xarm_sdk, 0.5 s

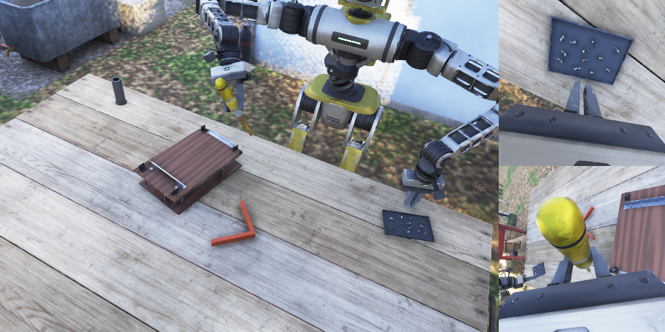R 472 -224 285, 56 42 -72, 15 -90 -41, 34. L 354 350 53, 0 0 -100, 30 -95 0, 9. Base. Camera 1273 182 921, -66 -28 -70, -44 90 6
right.set_servo_cartesian([471.8, -223.7, 285.3, -150.3, -34.5, -8.5])
right.set_gripper_position(260)
left.set_servo_cartesian([353.5, 350.0, 52.9, -179.9, -0.3, 17.7])
left.set_gripper_position(67)
base.move(0.0, 0.0, 0.0)

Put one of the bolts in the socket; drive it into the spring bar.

right.set_servo_cartesian([503.5, -104.6, 295.2, -140.8, -40.8, -0.7])
right.set_gripper_position(183)
left.set_servo_cartesian([353.6, 350.0, 53.0, -180.0, -0.3, 17.7])
left.set_gripper_position(72)
